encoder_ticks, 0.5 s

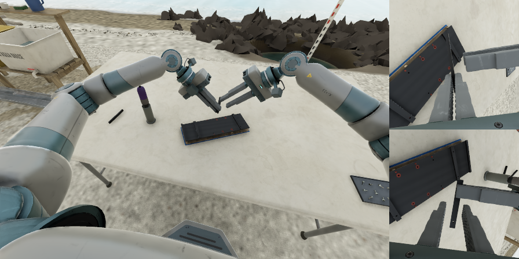R joints 73 31 -67 93 -79 66 -125, 646 10 907, -1 71 -71, -1 71 71, 30. L joints 70 39 -66 102 101 -65 -124, 615 42 891, 1 -71 -71, 1 -71 71, 5. Torso joints 600. Base. Head 14 50. Camera 131 19 1321, 62 16 -77, 24 -97 0
2883,2397,1283,3104,1147,2804,620,30,2844,2492,1294,3203,3192,1311,635,5,600,0,0,2048,2208,2617

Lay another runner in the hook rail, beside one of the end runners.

2876,2377,1275,3097,1131,2791,628,30,2844,2492,1294,3203,3192,1311,635,0,600,0,0,2048,2206,2618
